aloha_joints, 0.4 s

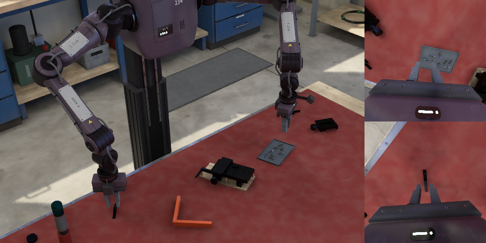R joints 54 75 -93 87 -52 -7 137, 374 -459 42, 0 0 -100, 60 80 0, 21. L joints 88 43 -123 86 -56 0 -21, 490 271 99, 0 1 -100, 42 -91 -1, 27. Torso joints 821. Base. Camera 1617 -1002 1263, -68 47 -56, 59 80 -5
[1.537, 0.752, -2.139, 1.507, -0.982, 0.008, -0.370, 0.25, 0.947, 1.303, -1.615, 1.518, -0.911, -0.125, 2.391, 0.19, 0.821, 0.000, 0.000, 0.000]

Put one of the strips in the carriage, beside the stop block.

[1.537, 0.753, -2.139, 1.508, -0.982, 0.007, -0.370, 0.25, 0.917, 1.264, -1.623, 1.465, -0.872, -0.122, 2.377, 0.19, 0.821, 0.000, 0.000, 0.000]
